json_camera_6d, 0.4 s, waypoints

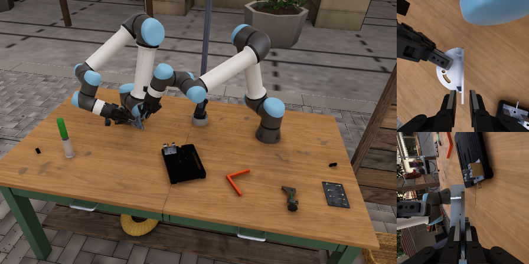R -350 -64 1525, 90 36 23, -42 66 63, 4. L -266 -87 1478, -42 66 63, 82 -3 57, 17. Camera 1048, 3 -80 -60
{"right": {"position": [-0.350, -0.064, 1.525], "rotation": [-0.075, 0.662, -0.746, -0.421, 0.657, 0.626], "gripper": 0.004}, "left": {"position": [-0.266, -0.087, 1.478], "rotation": [-0.394, -0.752, 0.529, 0.820, -0.027, 0.572], "gripper": 0.017}}

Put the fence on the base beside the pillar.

{"right": {"position": [-0.350, -0.064, 1.525], "rotation": [-0.075, 0.662, -0.746, -0.420, 0.657, 0.626], "gripper": 0.000}, "left": {"position": [-0.287, -0.053, 1.509], "rotation": [-0.392, -0.753, 0.529, 0.817, -0.020, 0.576], "gripper": 0.017}}
